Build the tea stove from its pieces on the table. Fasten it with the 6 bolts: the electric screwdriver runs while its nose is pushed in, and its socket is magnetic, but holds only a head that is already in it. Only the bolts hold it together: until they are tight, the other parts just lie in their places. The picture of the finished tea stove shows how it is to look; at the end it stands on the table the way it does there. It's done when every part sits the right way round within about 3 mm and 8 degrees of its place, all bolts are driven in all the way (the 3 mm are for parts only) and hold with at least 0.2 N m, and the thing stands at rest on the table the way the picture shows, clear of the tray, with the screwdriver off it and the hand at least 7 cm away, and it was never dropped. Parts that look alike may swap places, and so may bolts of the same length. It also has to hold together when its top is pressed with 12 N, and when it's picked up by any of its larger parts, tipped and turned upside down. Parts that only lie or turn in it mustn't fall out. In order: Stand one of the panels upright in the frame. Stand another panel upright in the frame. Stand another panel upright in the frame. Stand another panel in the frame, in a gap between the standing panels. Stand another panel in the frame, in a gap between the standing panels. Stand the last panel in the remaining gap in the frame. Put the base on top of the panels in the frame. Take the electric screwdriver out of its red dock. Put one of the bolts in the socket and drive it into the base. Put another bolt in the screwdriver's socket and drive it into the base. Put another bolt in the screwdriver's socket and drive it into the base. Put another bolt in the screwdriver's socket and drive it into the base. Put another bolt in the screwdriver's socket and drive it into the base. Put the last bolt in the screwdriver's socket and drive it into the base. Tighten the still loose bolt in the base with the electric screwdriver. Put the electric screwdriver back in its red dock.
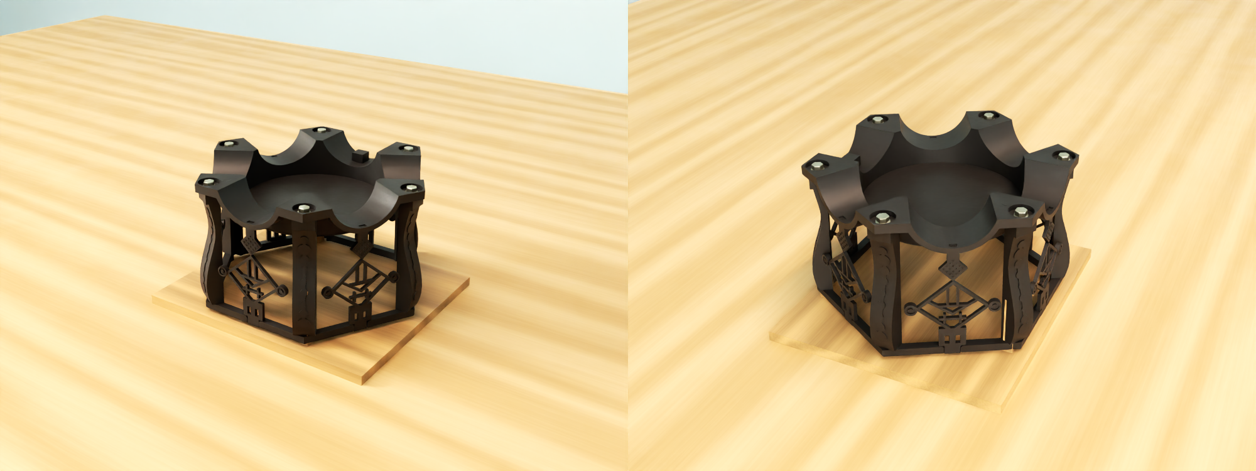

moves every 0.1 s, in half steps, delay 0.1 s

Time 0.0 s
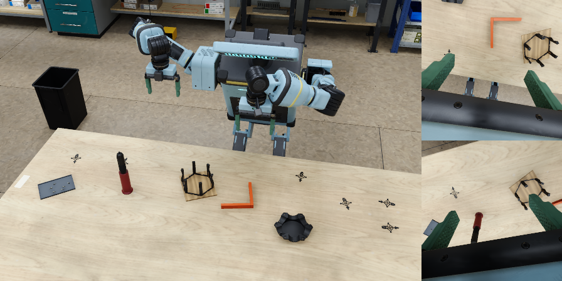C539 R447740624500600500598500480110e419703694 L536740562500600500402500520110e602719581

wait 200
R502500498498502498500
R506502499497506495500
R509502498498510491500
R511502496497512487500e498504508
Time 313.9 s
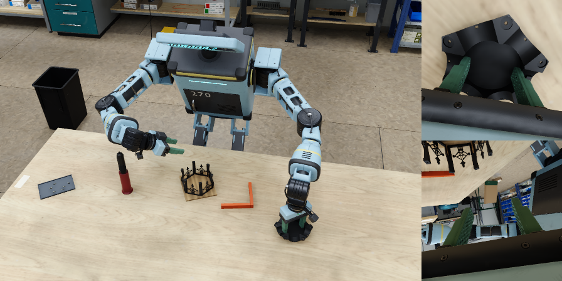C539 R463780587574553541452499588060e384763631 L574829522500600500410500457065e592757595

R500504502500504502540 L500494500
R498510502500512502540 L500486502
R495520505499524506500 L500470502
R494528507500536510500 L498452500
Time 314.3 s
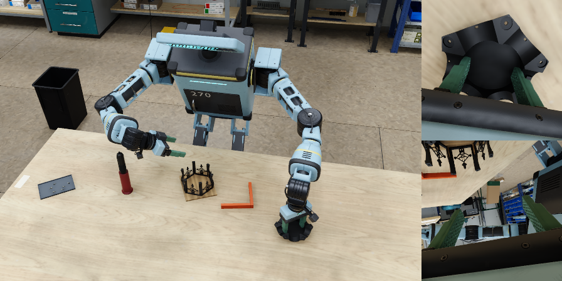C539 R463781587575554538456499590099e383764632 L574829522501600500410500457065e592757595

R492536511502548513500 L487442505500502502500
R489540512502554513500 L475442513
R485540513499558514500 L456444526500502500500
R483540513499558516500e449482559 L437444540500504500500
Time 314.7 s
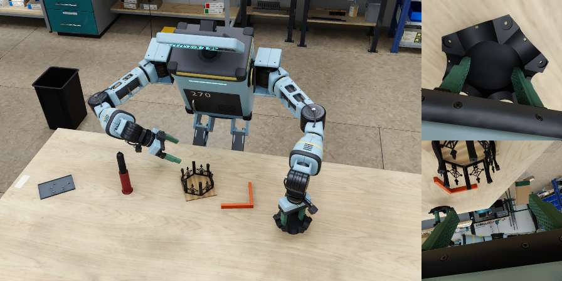C539 R461789589579561512488496599110e372765644 L572818524500600500409500458065e596752596

R483540511501558515500 L423448548500504500500
R484538509501558515500 L419452549500504500500
R484536509502554513500 L414462550500504500500
R486534507502548513500 L412472549502504500500
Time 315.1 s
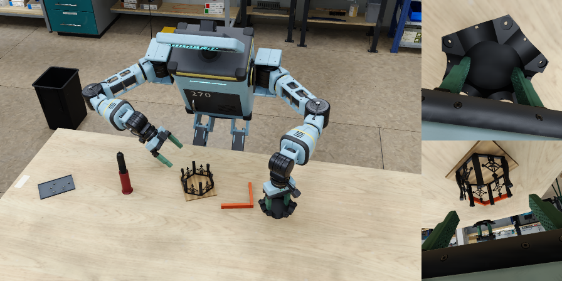C539 R458798591568570478533497594110e363762655 L556807533501600500408500460065e599747598

R489528506500536508500 L412482549502506500500e480486490
R493518505499524506500 L413484547
R495510503499514504500 L412486549500504502500
L414488550502506502500
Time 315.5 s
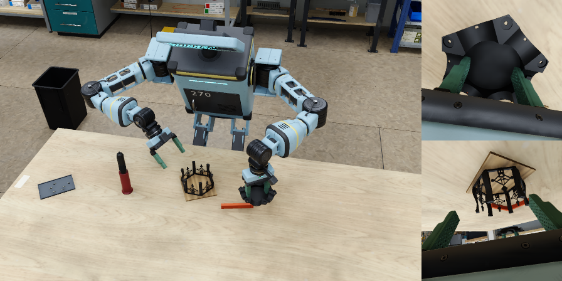C539 R455803593555574461558500581110e361762658 L537803544501600500407501463065e595744596

R500500500 L414486552
L413482556500504500500e459486481
Re499498496 L413482558500506500500
L413482558
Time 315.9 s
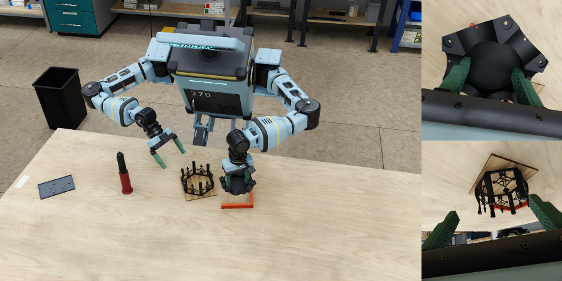C539 R455804593553574459560501580110e361763658 L519801556500600500406500466065e587743592

L412486553500504502500
L413500554500506500500
L413510554
L413518554502504500500
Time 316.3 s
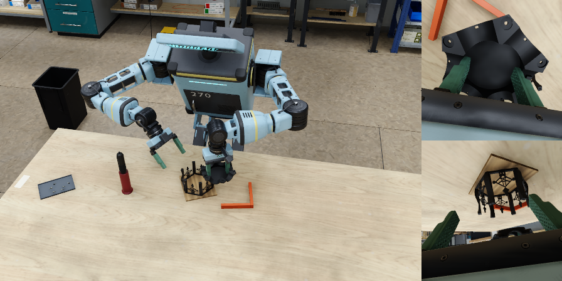C539 R455804593553574460560501580110e361762657 L500799569500600500405500470065e574741588

L421524549502504500500
L432524541500504502500
L455518530
L476512518500502500500
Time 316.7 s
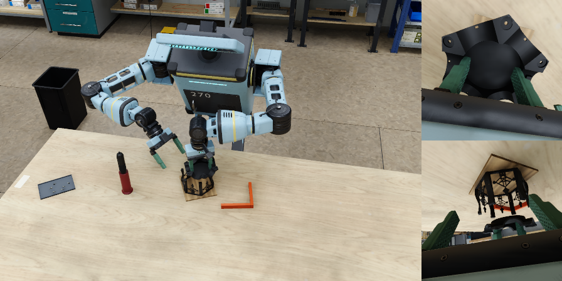C539 R455804593553574460560501580110e361762657 L482804579500600501404500473065e559745586

L490506508
hold
hold
hold
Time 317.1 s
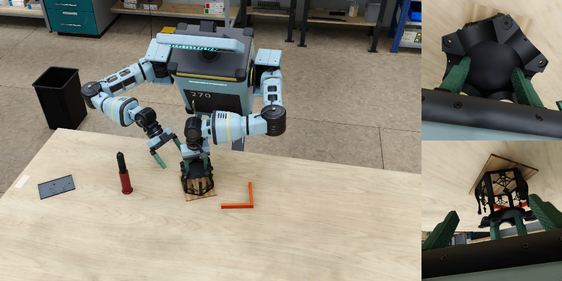C539 R455804593553574460560501580110e361762657 L479806582500600501404501474065e556746586

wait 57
L500498500
L500500500502500502500
L500504500503500505500
L502510498505500507500
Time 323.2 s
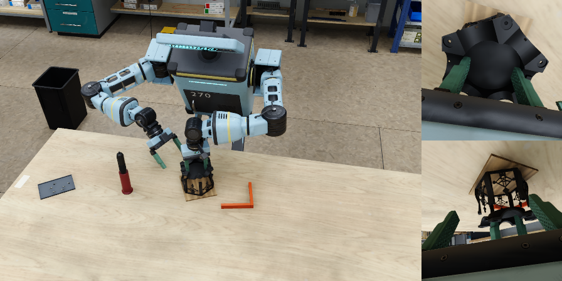C539 R455804593553574460560501580110e361762658 L479807582499600501404500474065e556746586

L502516498507500507500
L502518500505500505500
L498516500
L498510500
